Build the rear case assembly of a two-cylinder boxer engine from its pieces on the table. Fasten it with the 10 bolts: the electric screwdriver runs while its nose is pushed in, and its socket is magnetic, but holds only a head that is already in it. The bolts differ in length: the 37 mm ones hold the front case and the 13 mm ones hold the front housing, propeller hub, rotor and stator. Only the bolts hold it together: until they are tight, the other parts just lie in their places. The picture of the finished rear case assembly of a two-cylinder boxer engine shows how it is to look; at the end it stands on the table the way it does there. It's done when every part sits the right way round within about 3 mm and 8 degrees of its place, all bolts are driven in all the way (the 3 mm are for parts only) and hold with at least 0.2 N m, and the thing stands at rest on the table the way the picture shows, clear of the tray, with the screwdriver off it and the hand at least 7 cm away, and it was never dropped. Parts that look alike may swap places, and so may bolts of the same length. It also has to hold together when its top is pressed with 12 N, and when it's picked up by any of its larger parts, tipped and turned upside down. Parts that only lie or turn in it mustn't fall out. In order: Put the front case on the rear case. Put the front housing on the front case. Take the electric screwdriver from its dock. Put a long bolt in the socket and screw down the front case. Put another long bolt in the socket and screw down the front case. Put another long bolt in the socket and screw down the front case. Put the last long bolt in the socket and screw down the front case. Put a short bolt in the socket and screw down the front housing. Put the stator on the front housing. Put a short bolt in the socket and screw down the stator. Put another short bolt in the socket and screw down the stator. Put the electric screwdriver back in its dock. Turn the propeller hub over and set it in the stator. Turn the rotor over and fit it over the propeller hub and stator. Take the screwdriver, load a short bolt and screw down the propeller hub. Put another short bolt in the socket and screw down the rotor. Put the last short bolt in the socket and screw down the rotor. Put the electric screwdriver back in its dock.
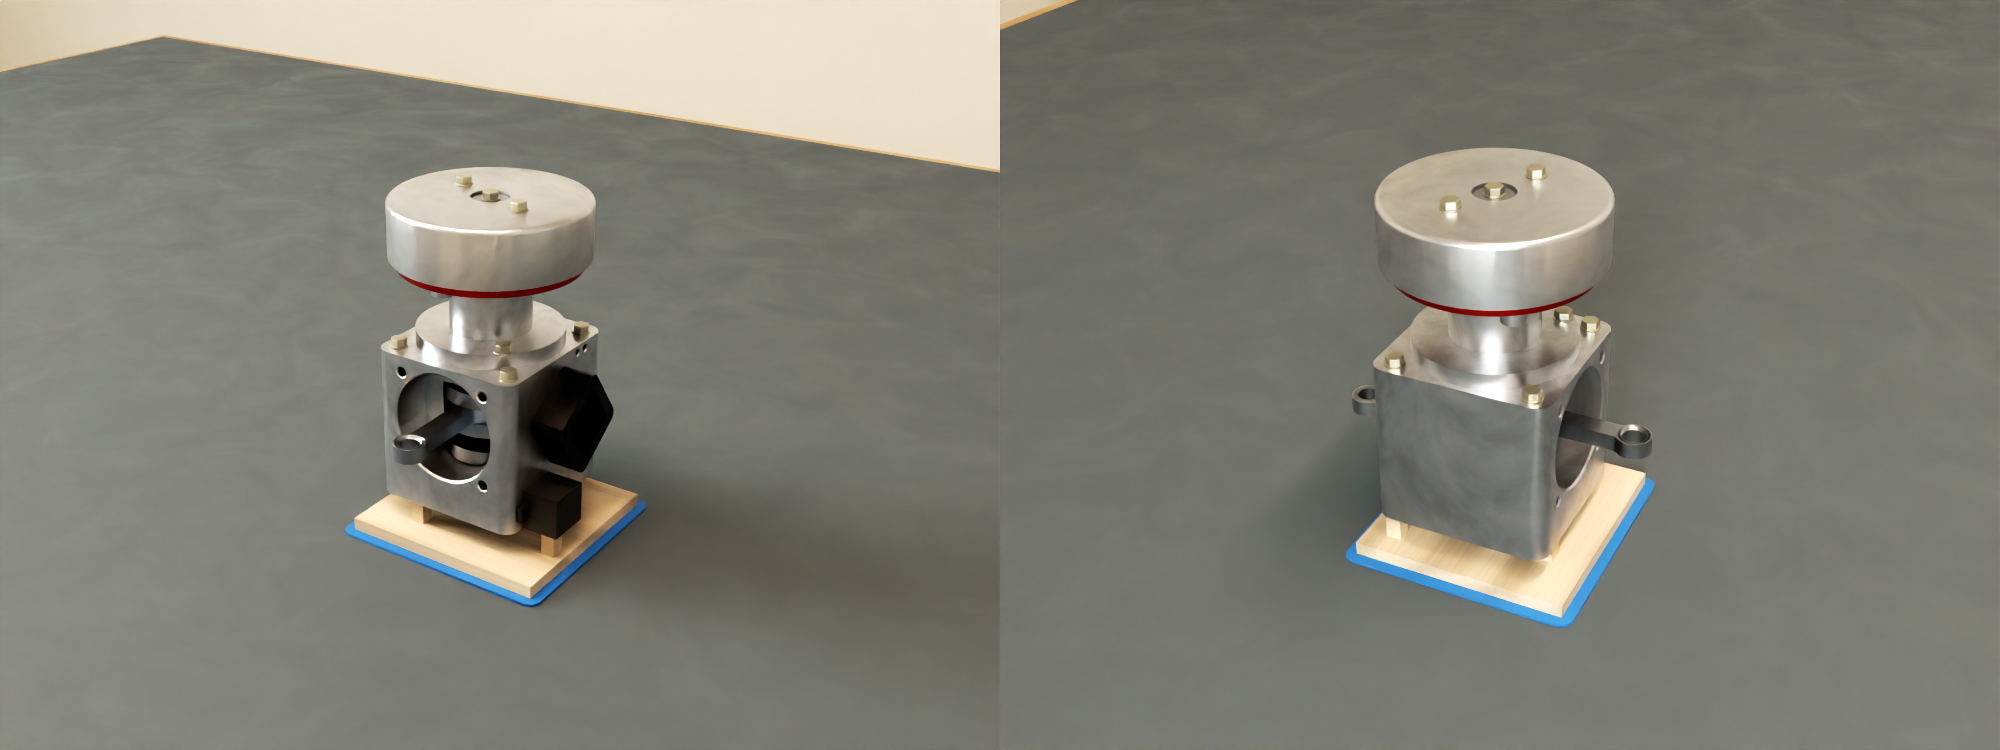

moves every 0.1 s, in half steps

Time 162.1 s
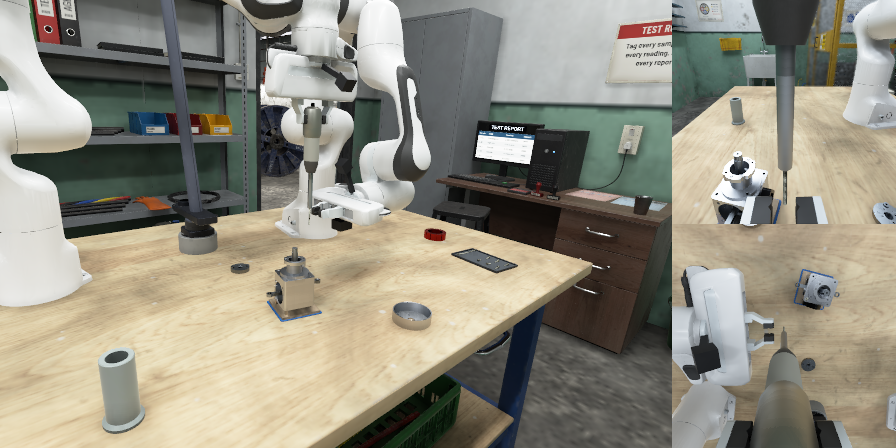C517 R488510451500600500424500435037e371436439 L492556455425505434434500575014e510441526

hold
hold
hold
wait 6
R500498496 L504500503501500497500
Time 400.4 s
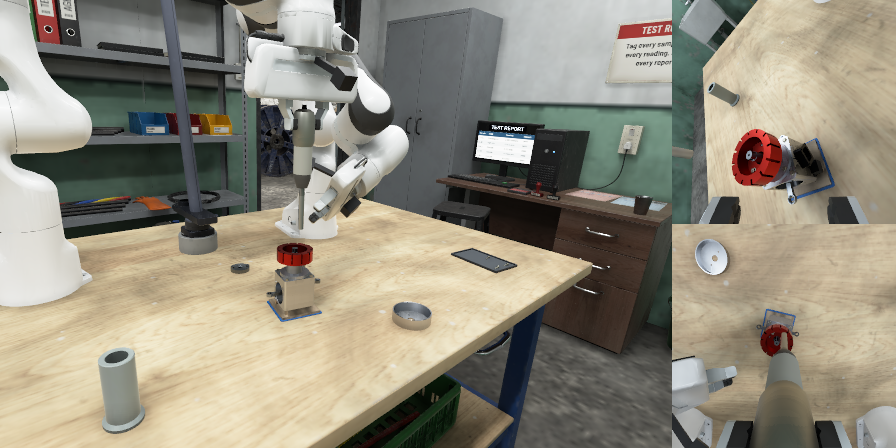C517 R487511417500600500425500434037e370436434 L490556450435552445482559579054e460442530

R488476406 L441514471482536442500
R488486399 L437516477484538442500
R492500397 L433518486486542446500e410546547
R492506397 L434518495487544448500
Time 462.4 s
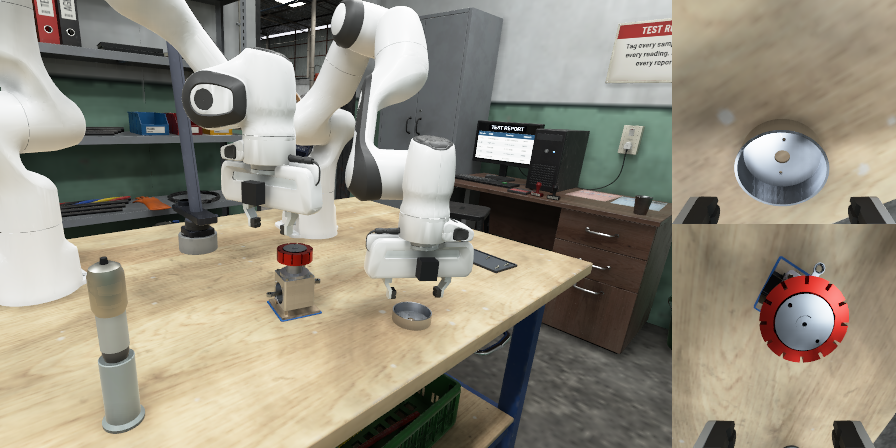C517 R471555416501600499585499447059e376437430 L541587420500600500598500518080e521458505

R433496441 L497516499499490498500
R433504441
R433510443 L498502501500500500500
R433512443 L500498500
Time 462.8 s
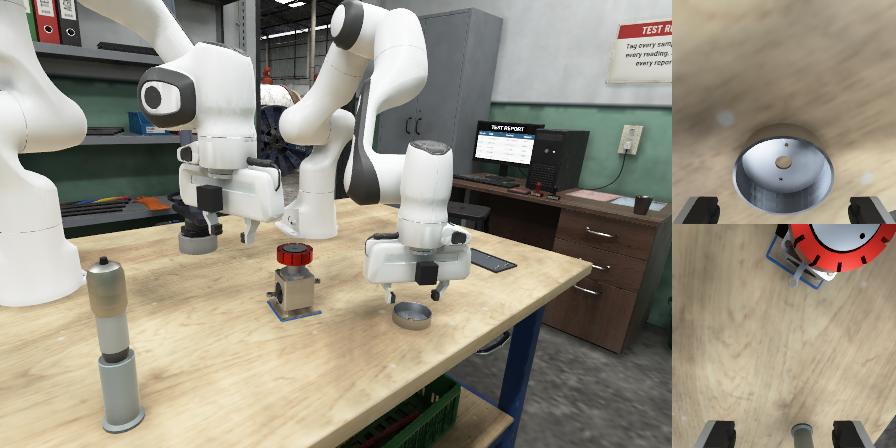C517 R457556404501600499585499447059e367435432 L541588420500600500598500520080e521459504

R433514443
R433516445
R437516448
R447514454
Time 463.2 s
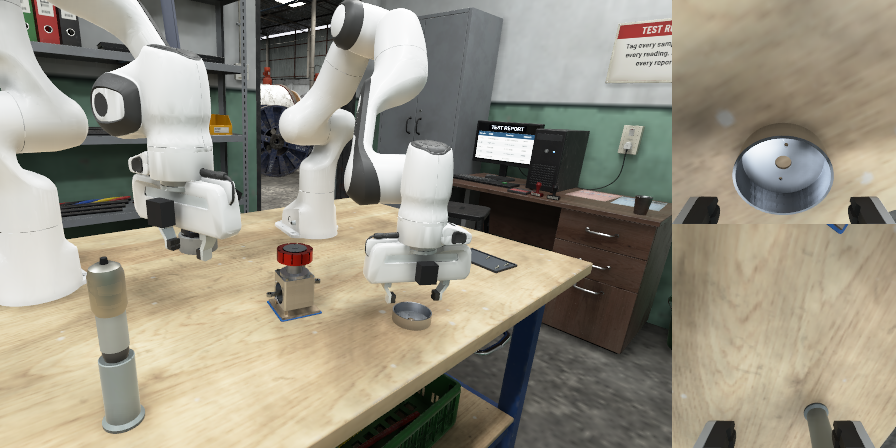C517 R443559393501600500585499447059e362434432 L541588420500600500598500520080e521459504

R458510461
R471506472
R481504483
R492502490
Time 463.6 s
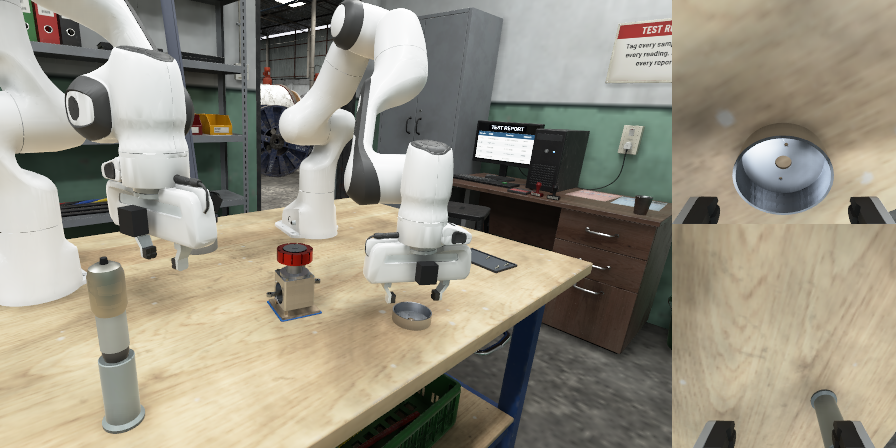C517 R438561388501600499585499447059e360434431 L541588420500600500598500520080e521459504

R498500496500500500500
R500500500
hold
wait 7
L500502500
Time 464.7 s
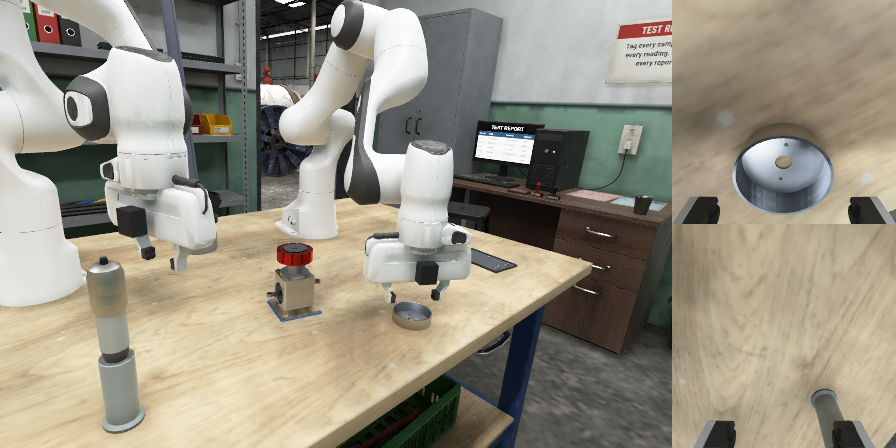C517 R438561387501600500585499447059e360434431 L541588420500600500598500520080e521459504

L500508500
L500514500
L499522498
L499526498
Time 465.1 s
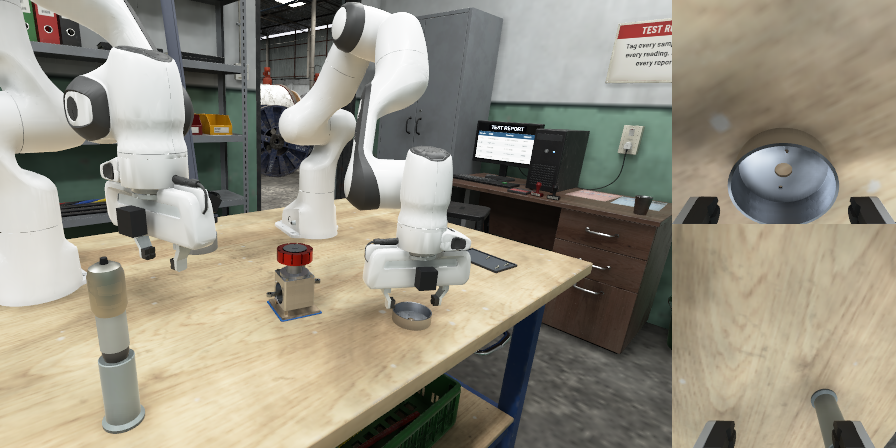C517 R438561387501600499585499447059e360434431 L541592420500600500598500520080e522460502

L498528501
L501524502
L500520500
L500516500
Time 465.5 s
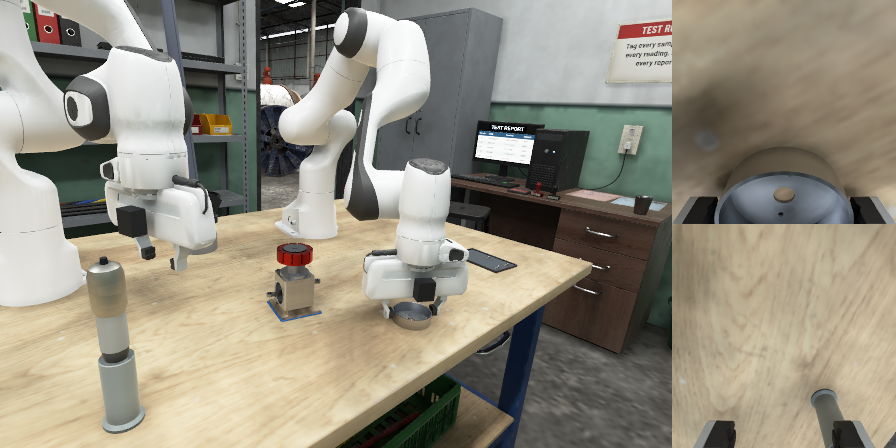C517 R438561387501600499585499447059e360434431 L541596420500600500598500520080e523463500

L502510499
L502506499
L500504500
hold
hold
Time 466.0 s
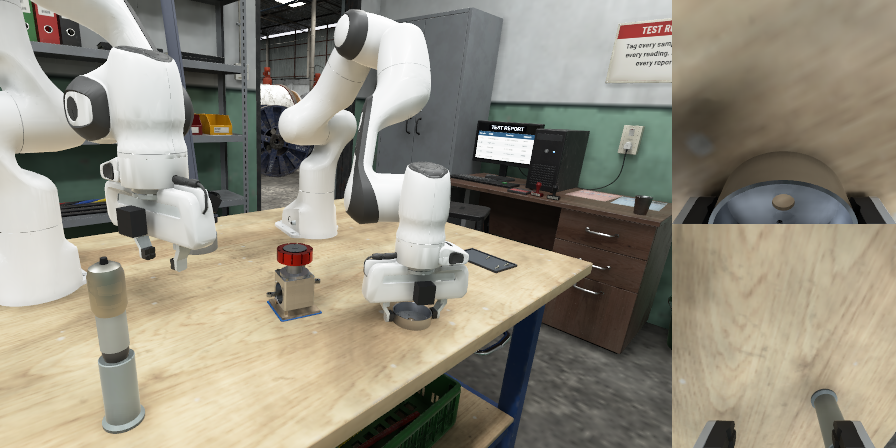C517 R438561387501600500585499447059e360434431 L541598420500600500598500520080e523464499

L500500500500500500460
L500500500500500500460
L500500500500500500460
L500500500500500500490
L500500500500500500490
L500500500500500500490
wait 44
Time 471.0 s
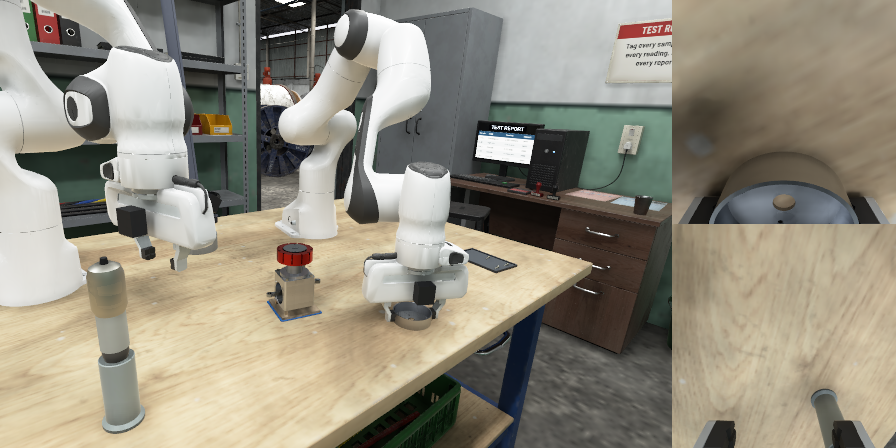C517 R438561387501600500585499447059e360434431 L541598420500600500598500520074e523465499

R501498502502502499500 L500496500
R503496505504508495500 L500490500
R508494510509516491500 L497476499498496501500
R510490515516524487500 L495464498496492505500
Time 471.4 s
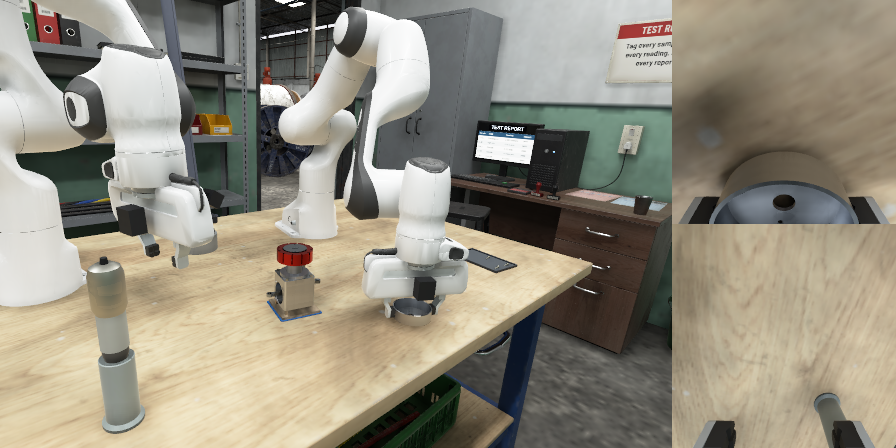C517 R439560389506600504580498440059e359434432 L540595420500600499598501522074e523463500

R513484520523532483500 L490452499492484511500
R514480526528538480521 L483444502491476516500
R515478528530540479500 L475436505487466523500
R514478529532540480500 L466434505485458531500
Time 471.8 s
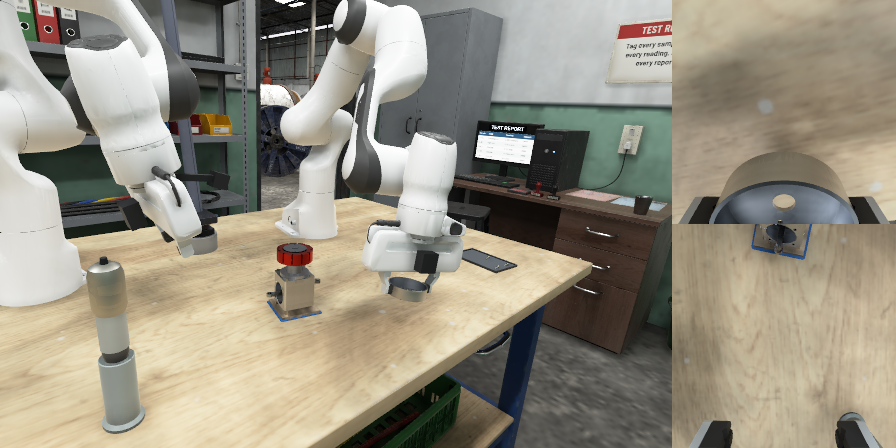C517 R442556394523595519560502420071e355434433 L536582421488599489590516541074e522456508

R515478531538540482500 L462438505485454535500
R515476528540540485500 L459442504486456537500
R517476527541538487500 L453444505489456538500
R515476528542536486500 L449446507491456542500
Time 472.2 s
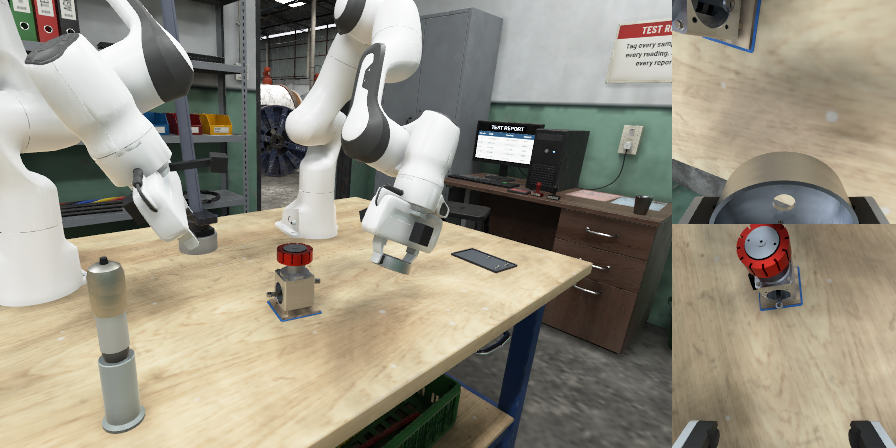C517 R445551400539585534539518410080e351434433 L528572422471592474568539562074e522449519

R516476530546534488500 L446448509494460542500
R518476529547534490500 L448450508495460546500e504484545
R518476529548532492500 L445452507498462547500
R516478530549528494500 L443452508499464548500
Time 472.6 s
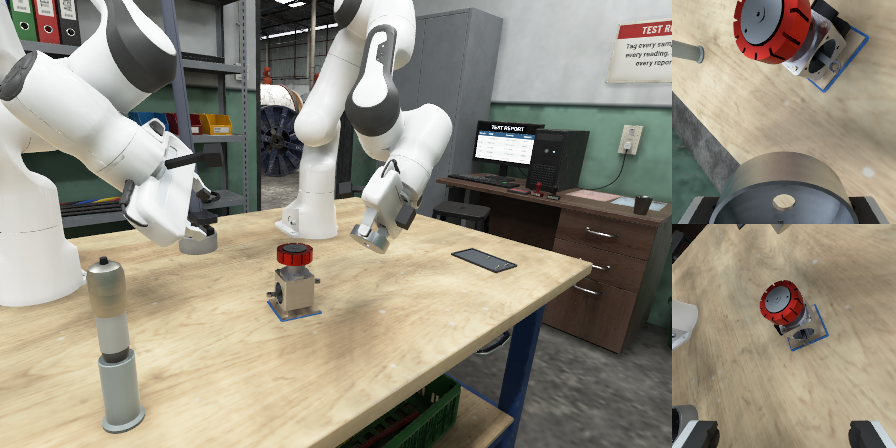C517 R449546407557565549516550415080e349434432 L516560424452577458527558577074e522445528

R516480530550526495500 L440452508500468550500
R518480529553524496500 L441456509501468552500
R517482527554520495500 L440456512504470553500e506494536
R517482527555518497500 L439456513505474554500
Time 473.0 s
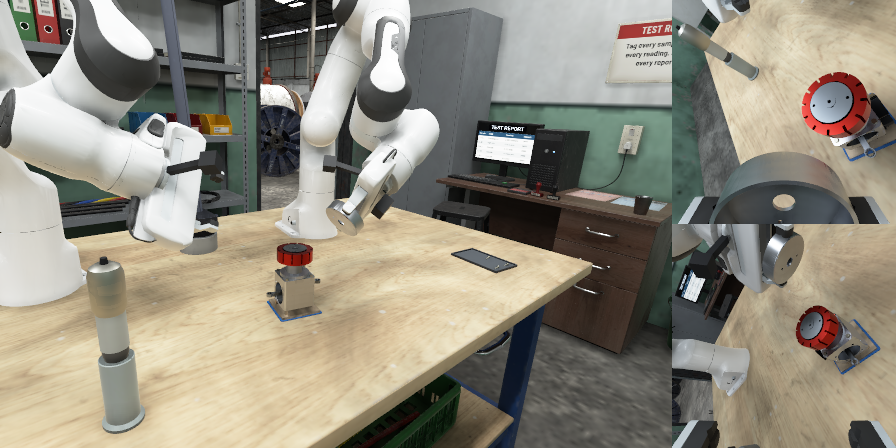C517 R453542413568542559505579438080e351434430 L503551426439558446486559579074e521443535

R518482529556516499500 L439458513506478556500
R520482528556512499500 L439464513508480557500
R520484528555510500500 L438466511509482559500
R522486527553508501500 L433466511509484559500
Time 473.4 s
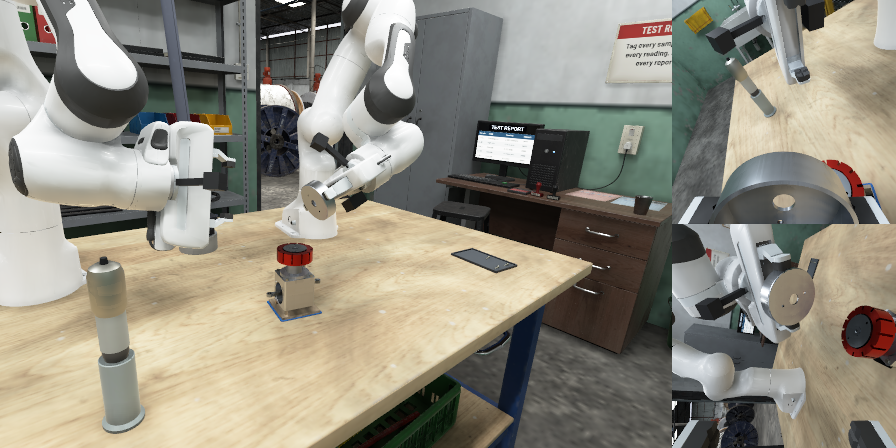C517 R457538419574517565500597474080e357434427 L490543429429534439452541578074e527444542

R523490529548504501500 L432468512509486559500
R526492527538502499500 L435472511511490558500
R528494526525500500500 L439476509509494554500
R525498525513500499500 L446480509509496545500
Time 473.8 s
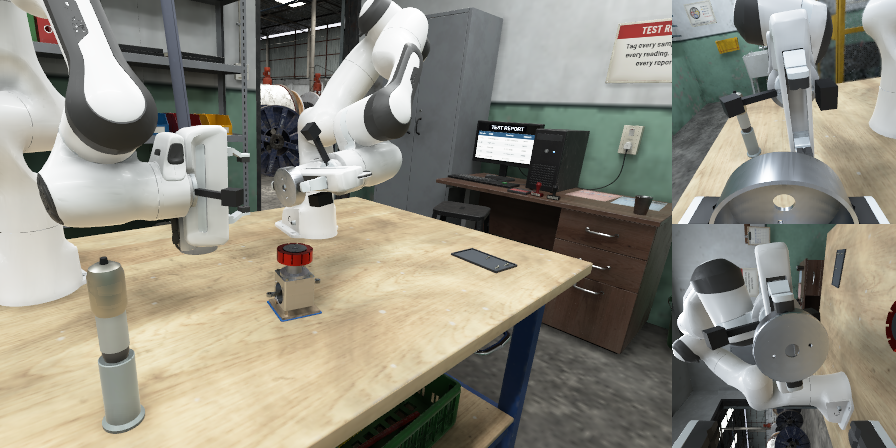C517 R463536424575501566500600498080e366435425 L477538431425510435436512576074e537451544

R520500521 L459486509508498535500
R515500515502500499500 L472490506505500525500
R508500510 L483496502501500513500
L494500501500500504500
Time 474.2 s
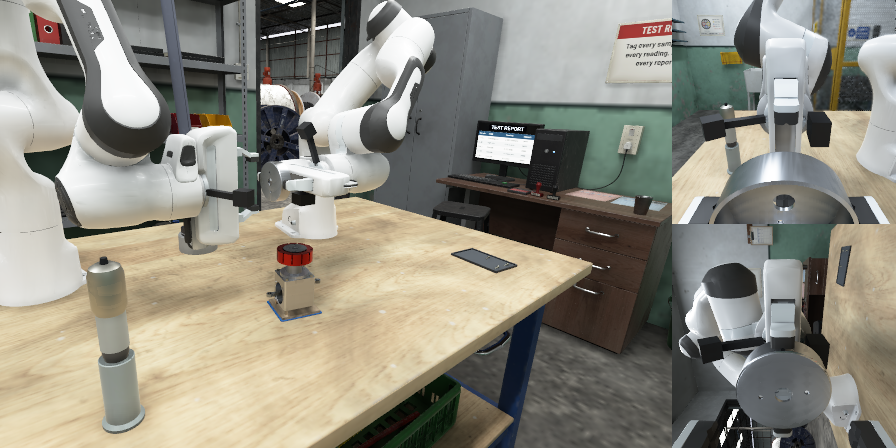C517 R465536427575500566500600500080e369436425 L471536432425500434434500575074e543456542

R500500500
hold
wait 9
R503500501
R506500503
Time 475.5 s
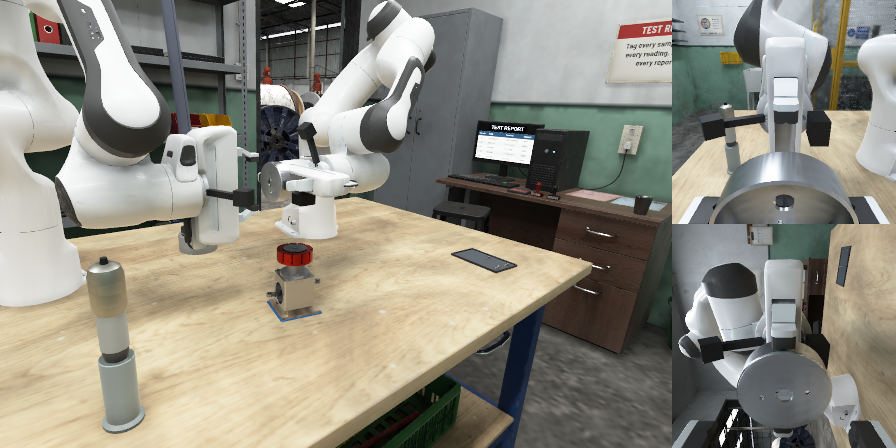C517 R466536427575500566500600500080e369436425 L471536432425500434434500575074e543456542

R513500511
R518500515
R520500519
R521500518
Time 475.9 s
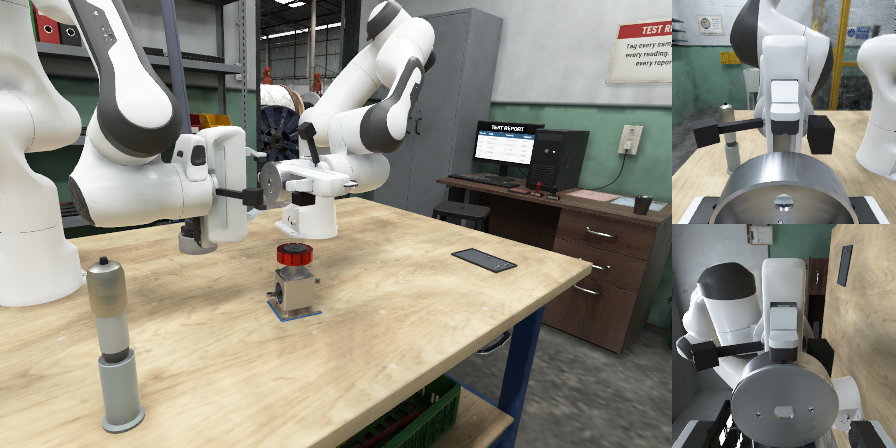C517 R469536430575500566500600500080e371436425 L471536432425500434434500575074e543456542

R521500518
R519500514
R515500510
R512502509
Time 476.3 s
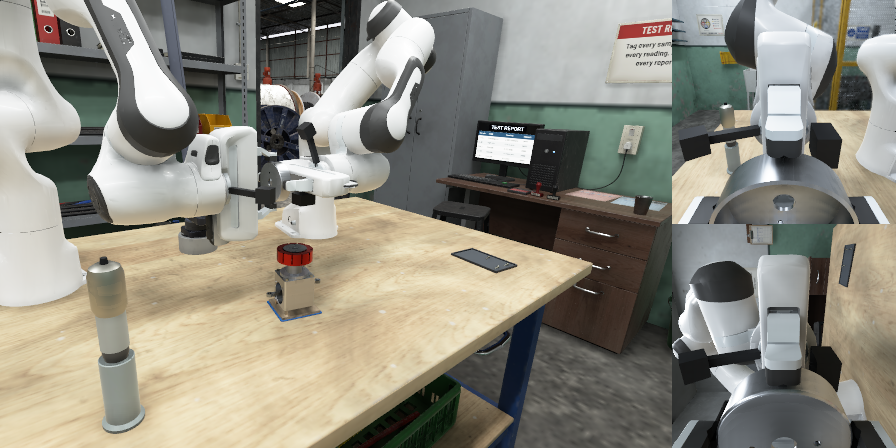C517 R473536433575500566500600500080e373437426 L471536432425500434434500575074e543456542

R508502507
R505500504
R503498501
hold
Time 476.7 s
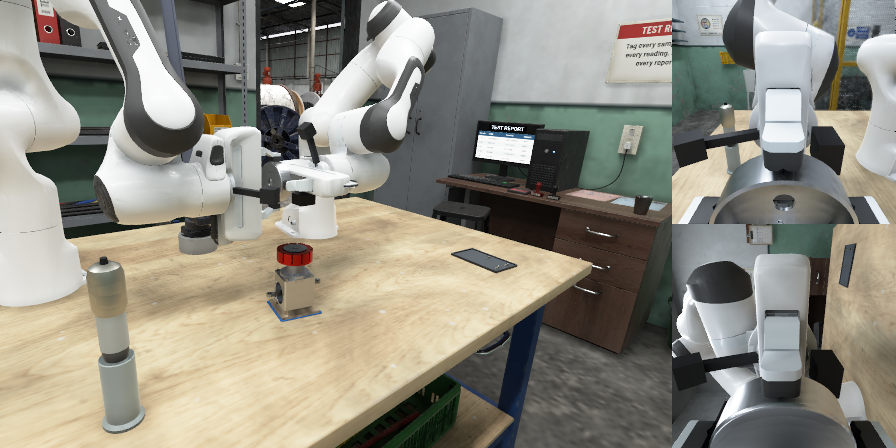C517 R474536434575500566500600500080e374437426 L471536432425500434434500575074e543456542

hold
R500500500500500500460
R500500500500500500460
R500500500500500500460
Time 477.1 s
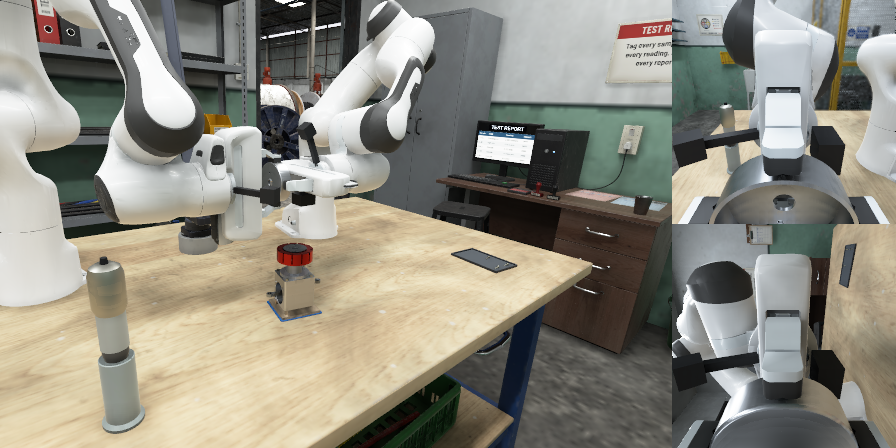C517 R474536434575500566500600500074e374437426 L471536432425500434434500575074e543456542

R500500500500500500490
R500500500500500500490
R500500500500500500490
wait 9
L500500500500500500514
hold
hold
hold
hold
hold
hold
hold
L501500502
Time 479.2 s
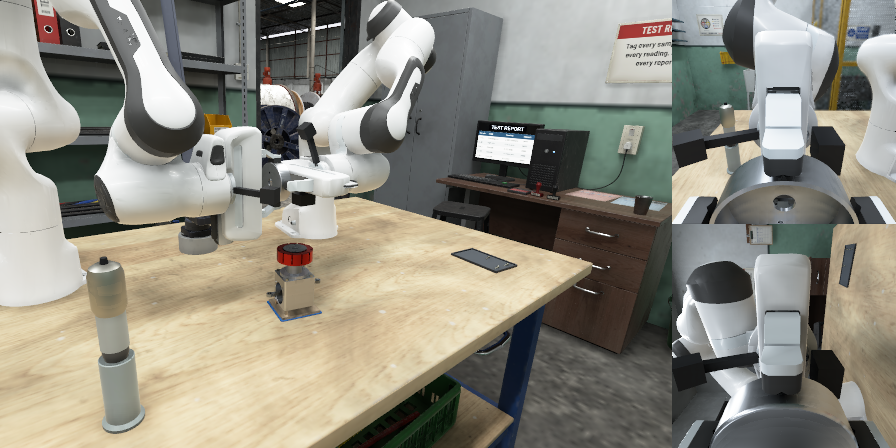C517 R474536434575500566500600500074e374437426 L471536432425500434434500575080e543456542

L506500506
L514498513
L526498522
L535498531
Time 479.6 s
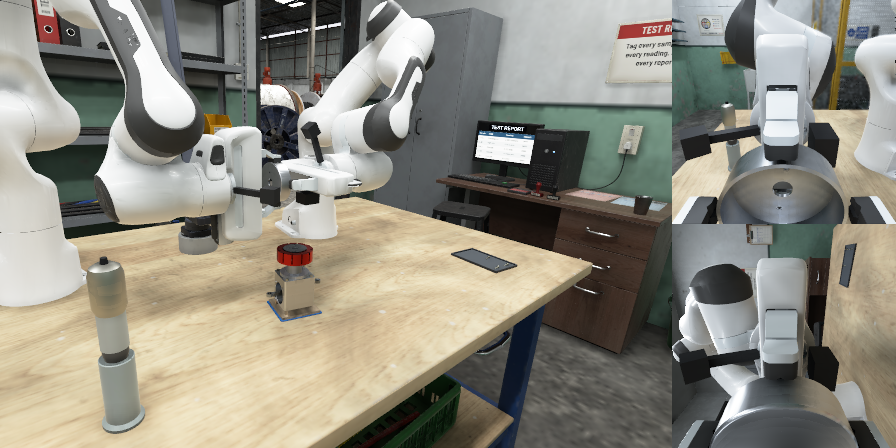C517 R474536434575500566500600500074e374437426 L474536435425500434434500575080e543455546

L537500534
L535500531
L526500522
L517500514
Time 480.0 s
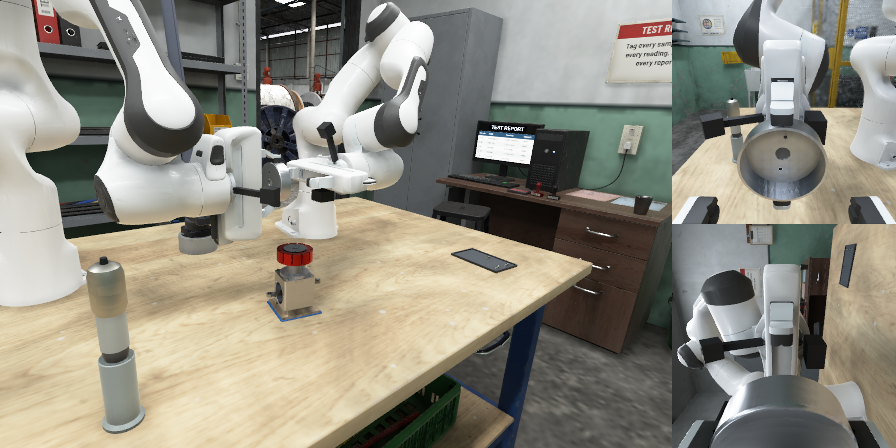C517 R474536434575500566500600500074e374437426 L481536440425500434434500575080e542454556

L506500506
R500500500
hold
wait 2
L501500502
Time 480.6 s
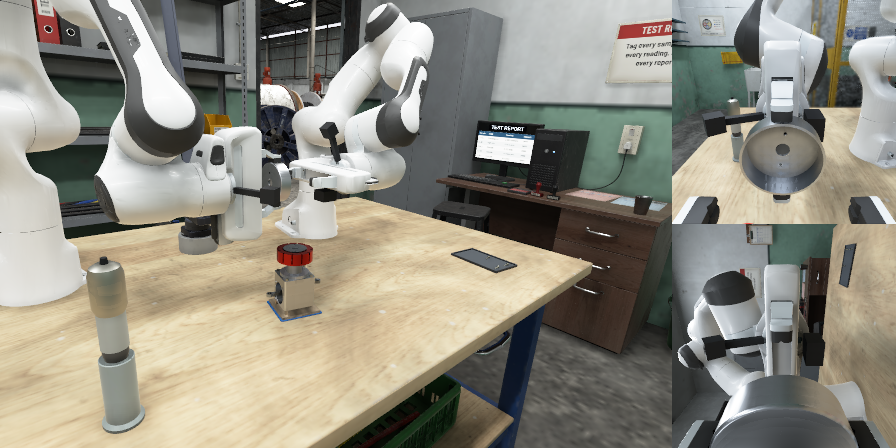C517 R474536434575500566500600500074e374437426 L482536442425500434434500575080e542454557

hold
L500500500
hold
hold
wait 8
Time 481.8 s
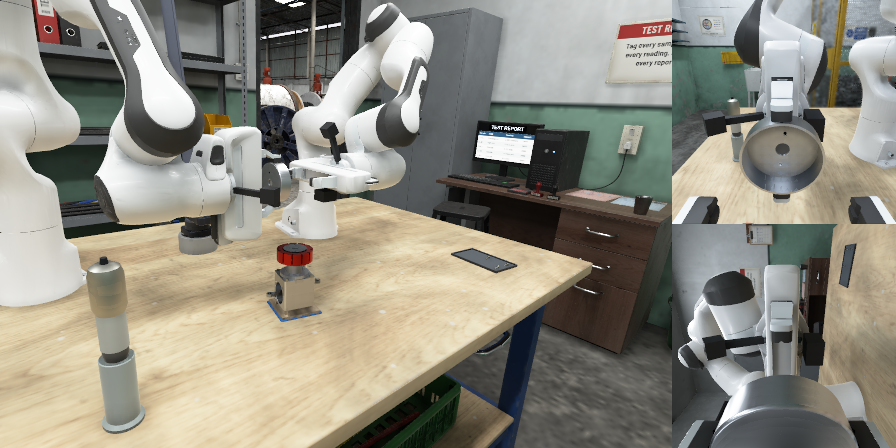C517 R474536434575500566500600500074e374437426 L482536442425500434434500575080e542454557

R500502500496500502500 L504500503499500498500
R502504499491500505500 L510502506498500496500
R506506499482500508500 L521506514495500487500
R508512498472498511500 L532508521490502478500
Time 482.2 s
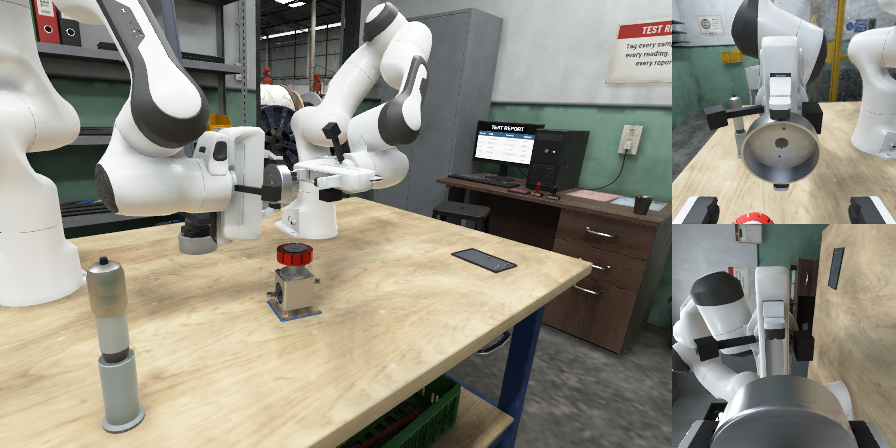C517 R475537434575509566496599491074e372436427 L485536444425503434435506575080e541454559

R510518497463496516500 L548512529486502467500
R511522494454494521500 L559518536482504459500
R514522492448492522500 L567520539481506453500
R514522492446490523500 L570522539479508450500
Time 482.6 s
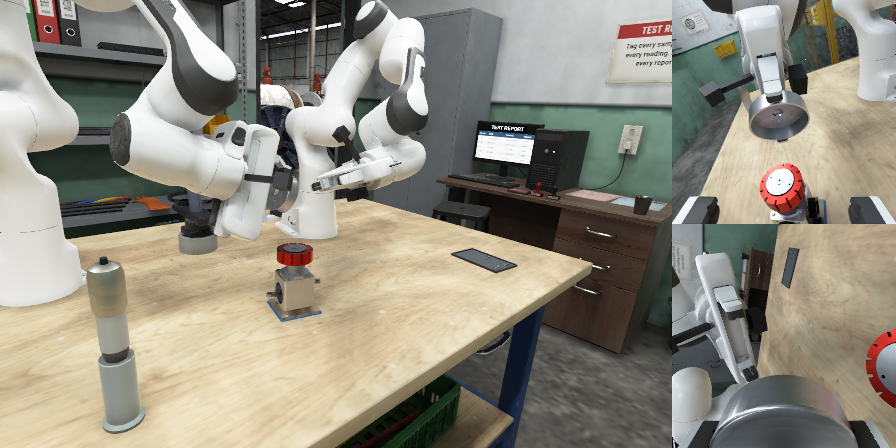C517 R477542433568541561485589458074e369435430 L498540451426518435444535575080e535450568

R514524492447488524500 L570522537478512448500
R514524492450488525500 L569522535479514450460
R513526491450486525500 L569522535481516449460e463482516
R511524492451482527500 L569522535481518449460
